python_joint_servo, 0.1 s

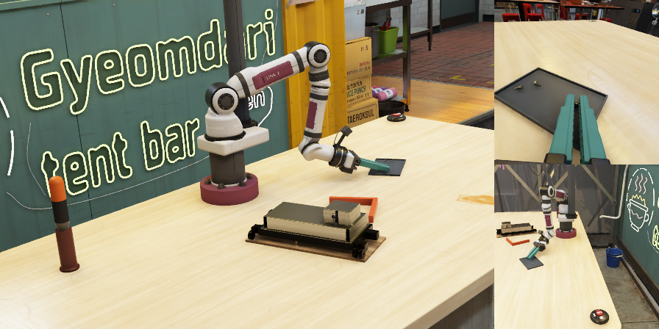R joints -65 67 125 159 97 -28, 238 421 16, 52 77 -35, 83 -56 0, 6. Camera 1545 -1274 748, -72 63 -31, 67 74 -7
arm.servo_j([-1.131, 1.163, 2.188, 2.772, 1.701, -0.484])
arm.gripper.move(0.006)

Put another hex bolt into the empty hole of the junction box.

arm.servo_j([-1.125, 1.143, 2.202, 2.763, 1.690, -0.473])
arm.gripper.move(0.004)
